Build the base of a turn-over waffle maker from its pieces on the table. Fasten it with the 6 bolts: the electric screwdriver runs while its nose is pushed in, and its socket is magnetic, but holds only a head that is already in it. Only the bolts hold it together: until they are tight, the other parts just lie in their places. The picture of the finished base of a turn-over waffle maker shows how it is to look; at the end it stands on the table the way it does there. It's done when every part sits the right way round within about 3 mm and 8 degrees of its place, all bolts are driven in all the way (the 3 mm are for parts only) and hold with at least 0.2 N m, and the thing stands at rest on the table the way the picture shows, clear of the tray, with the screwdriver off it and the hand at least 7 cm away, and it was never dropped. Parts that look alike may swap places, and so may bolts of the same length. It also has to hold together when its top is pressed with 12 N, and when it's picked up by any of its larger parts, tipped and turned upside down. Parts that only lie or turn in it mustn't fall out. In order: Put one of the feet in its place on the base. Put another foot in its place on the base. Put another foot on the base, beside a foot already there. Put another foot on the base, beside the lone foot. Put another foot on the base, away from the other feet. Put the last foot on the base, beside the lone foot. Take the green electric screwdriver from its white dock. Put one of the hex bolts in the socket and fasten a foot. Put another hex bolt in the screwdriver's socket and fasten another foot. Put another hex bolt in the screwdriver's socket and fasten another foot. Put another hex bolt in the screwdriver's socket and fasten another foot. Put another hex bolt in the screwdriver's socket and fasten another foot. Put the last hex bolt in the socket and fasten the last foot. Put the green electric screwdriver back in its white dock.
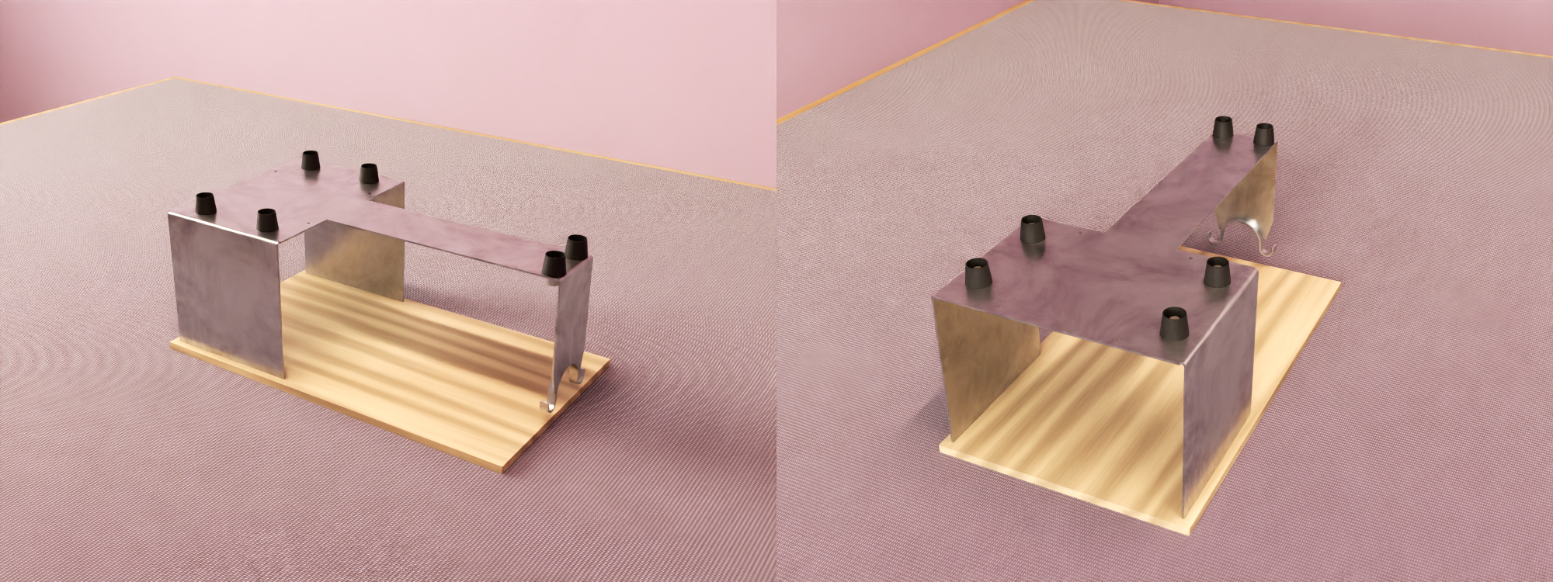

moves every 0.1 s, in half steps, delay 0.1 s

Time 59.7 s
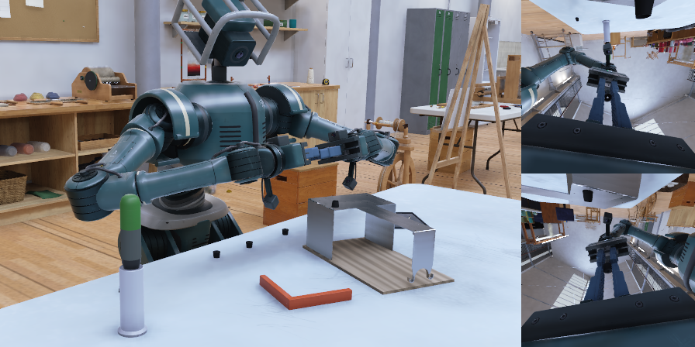C511 R529558585567503574429533562015e419572549 L529557589435495424574472439014e588571701

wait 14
R499502502500500500515
R499502502500500500512
hold
hold
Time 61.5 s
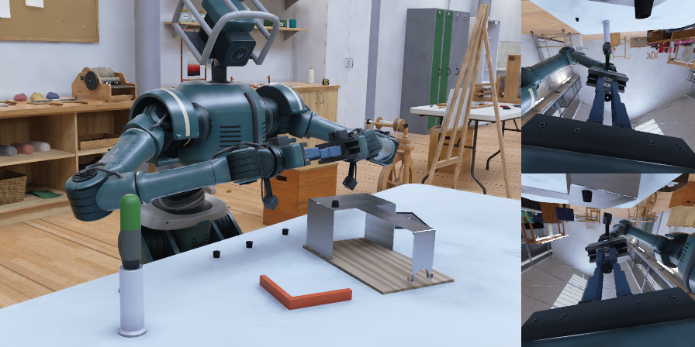C511 R529558586567503574429533562024e419572549 L530557589435495424574472439013e588570701

hold
R496498494 L503498505
R490498491497500501500 L508498509501500498500
R478492491492496504500 L513492511503496490500
